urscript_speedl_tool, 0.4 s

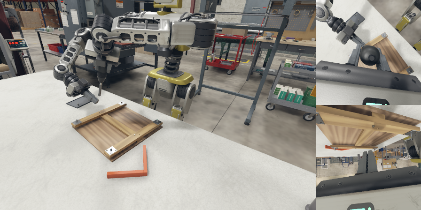R -287 377 704, 78 57 -25, 21 13 97, 2. L -216 199 654, -28 75 60, 96 25 13, 36. Base. Camera 481, 2 48 88, 100 -4 0

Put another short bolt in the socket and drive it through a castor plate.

speedl(in_tool([-0.047, -0.028, 0.009, 0.01, -0.11, 0.57]), a=5) # right
rq_move(254) # right
speedl(in_tool([0.000, 0.000, 0.000, 0.00, 0.00, 0.00]), a=5) # left
rq_move(195) # left
set_base([0.000, 0.000, 0.000])
